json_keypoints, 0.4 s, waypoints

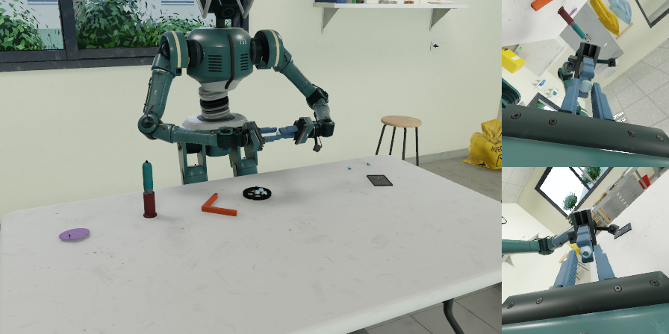R 390 81 994, 0 100 0, 84 0 -54, 28. L 391 104 994, 0 -100 0, 55 0 84, 21. Base. Camera 1935 -759 1491, -85 40 -34, 43 90 1
{"right": {"points": [390.4, -39.4, 993.6, 369.7, 80.5, 1006.7, 410.3, 80.6, 980.4]}, "left": {"points": [390.5, 224.4, 993.0, 401.7, 104.5, 1010.8, 379.3, 104.3, 976.3]}, "base": [0.0, 0.0, 0.000]}

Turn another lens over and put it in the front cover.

{"right": {"points": [391.0, -36.8, 994.2, 370.4, 83.2, 1007.2, 411.0, 83.2, 980.9]}, "left": {"points": [390.5, 224.3, 993.1, 400.6, 104.4, 1009.1, 380.4, 104.3, 978.1]}, "base": [-0.1, -0.1, 0.000]}
